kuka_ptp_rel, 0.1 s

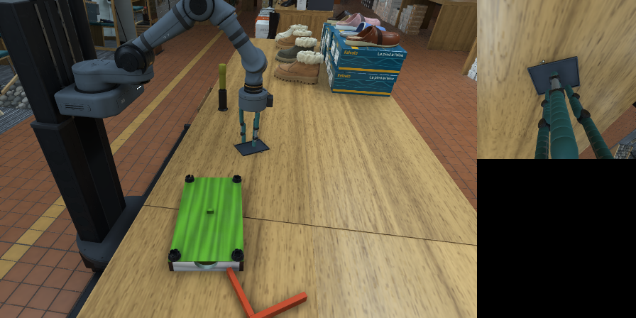R joints -4 0 47 96 -11 43 17, 617 37 32, 0 0 -100, -42 -91 0, 38. Torso joints 705. Base. Camera 708 -931 610, -12 81 -57, 99 15 2

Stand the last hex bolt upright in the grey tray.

PTP_REL {A1 0.02, A2 0.02, A3 0.46, A4 -0.26, A5 0.07, A6 -0.23, A7 0.02}
